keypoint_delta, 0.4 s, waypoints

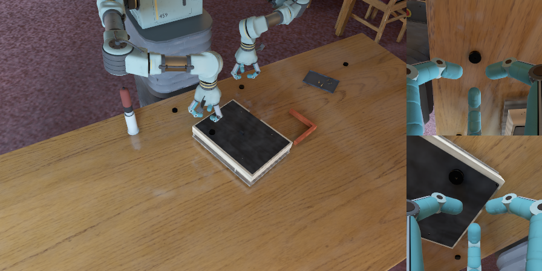R 24 882 825, 0 100 0, -68 0 74, 34, tips 0 -25 132, 21 12 132, -21 12 132. L 188 935 1116, 0 100 0, 92 0 -39, 34, tips 0 25 132, 22 -13 132, -22 -12 133. Base. Camera 1002, 1 77 64, 100 -1 0

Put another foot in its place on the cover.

R500500500497500504503500497t500500500i500500500m500500500 L496551500506501498497501501t500500500i500500500m499500499 B500500500
